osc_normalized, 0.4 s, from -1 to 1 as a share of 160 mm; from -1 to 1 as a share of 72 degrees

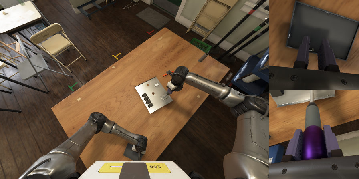R 451 -279 262, -20 -9 -97, 47 -88 -1, 36. L 16 -21 47, -48 15 -87, 29 96 0, 19. Base. Head 0 69. Camera 216 0 883, 36 0 -93, 0 -100 0

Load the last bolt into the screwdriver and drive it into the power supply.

[0.000, 0.000, 0.000, 0.000, 0.000, 0.000, 1.00, -0.007, 0.001, -0.044, 0.000, 0.000, 0.000, 0.59, 0.000, 0.000, 0.000, 0.000, 0.000]
